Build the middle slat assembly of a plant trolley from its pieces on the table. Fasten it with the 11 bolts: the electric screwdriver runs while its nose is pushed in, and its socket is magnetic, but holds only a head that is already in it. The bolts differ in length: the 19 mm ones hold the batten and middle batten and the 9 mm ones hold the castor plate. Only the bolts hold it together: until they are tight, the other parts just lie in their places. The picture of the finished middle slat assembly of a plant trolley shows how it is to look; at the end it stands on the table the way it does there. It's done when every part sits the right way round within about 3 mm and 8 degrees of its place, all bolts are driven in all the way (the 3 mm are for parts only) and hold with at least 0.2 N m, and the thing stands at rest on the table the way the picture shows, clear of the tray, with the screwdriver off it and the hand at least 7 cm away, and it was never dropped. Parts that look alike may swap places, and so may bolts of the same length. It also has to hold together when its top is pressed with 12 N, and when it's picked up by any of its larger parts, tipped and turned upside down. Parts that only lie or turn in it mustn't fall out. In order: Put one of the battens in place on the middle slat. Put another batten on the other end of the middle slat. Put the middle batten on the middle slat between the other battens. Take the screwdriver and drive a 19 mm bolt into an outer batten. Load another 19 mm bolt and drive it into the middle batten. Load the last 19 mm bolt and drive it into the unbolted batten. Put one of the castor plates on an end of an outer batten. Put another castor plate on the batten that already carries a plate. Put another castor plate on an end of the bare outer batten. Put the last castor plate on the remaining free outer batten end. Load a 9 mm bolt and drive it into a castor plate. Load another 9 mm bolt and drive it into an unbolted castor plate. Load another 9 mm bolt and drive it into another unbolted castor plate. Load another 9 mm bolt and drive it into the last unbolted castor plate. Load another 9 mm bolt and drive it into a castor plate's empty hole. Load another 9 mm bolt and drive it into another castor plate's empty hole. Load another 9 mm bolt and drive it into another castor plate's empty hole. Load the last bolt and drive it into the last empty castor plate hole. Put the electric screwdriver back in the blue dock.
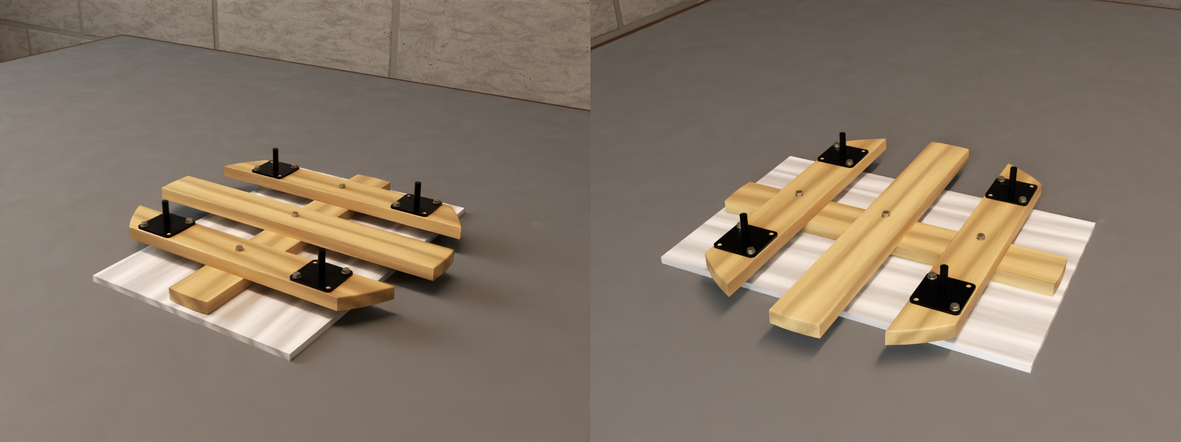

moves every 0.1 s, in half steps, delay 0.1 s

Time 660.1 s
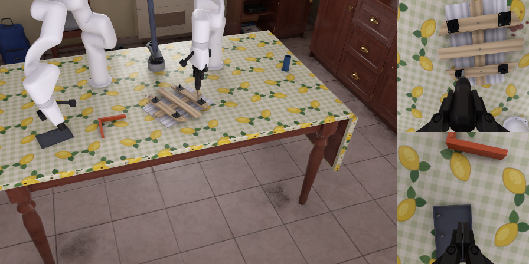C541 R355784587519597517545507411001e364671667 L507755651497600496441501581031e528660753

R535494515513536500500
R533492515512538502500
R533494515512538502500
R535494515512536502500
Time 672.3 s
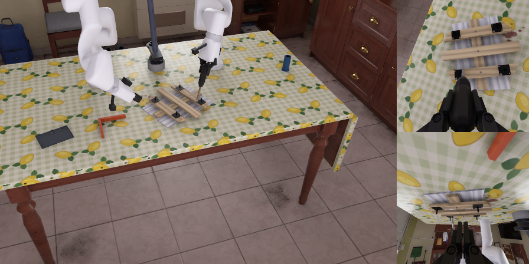C541 R437770624559571539445500583001e379663683 L514755663476591465439514578031e533665783

L437434459504502501500
L416452447506504502500
L405464441508504502500
L405462441508502502500
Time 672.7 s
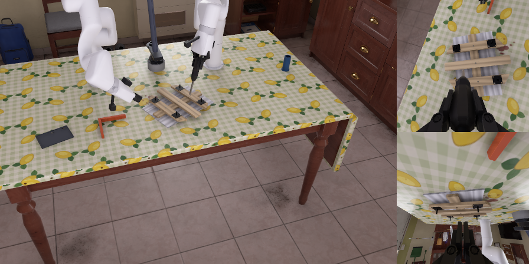C541 R437770624559571539445500583001e379663683 L501743655475592469441511580031e531662773

L401460440506502502500
L403462441506502502500
L409462442505502504500
L407462442505504504500
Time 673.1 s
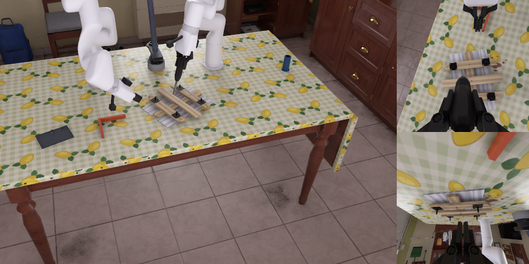C541 R437770624559571539445500583001e379663683 L484736644474593474441506581031e528660760

L405462441505504504500
L411466443506502502500
L421478450506502502500
L441492461
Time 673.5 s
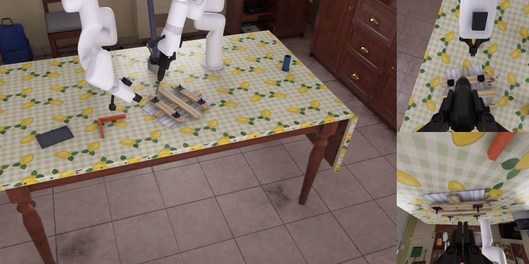C541 R437770624559571539445500583001e379663683 L465730632472594479443501582031e525661742

L463508476501500503500
L481512488
L493512496
L499506497
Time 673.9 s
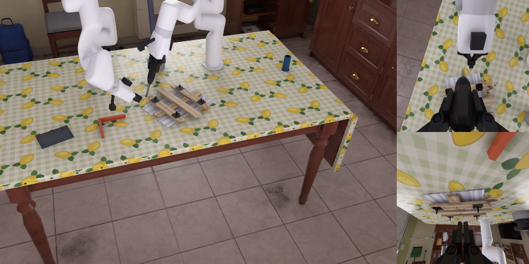C541 R437770624559571539445500583001e379663683 L456731627472594481443499582031e522664732

hold
hold
hold
hold
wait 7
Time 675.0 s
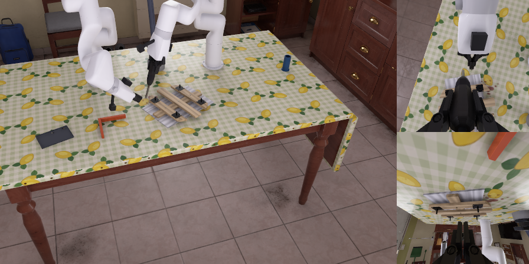C541 R437770624559571539445500583001e379663683 L455732626471594481443499582031e522664732

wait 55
R506500495501502498500
R510500488501504496500
R517500480501508496500
R520500475502510494500
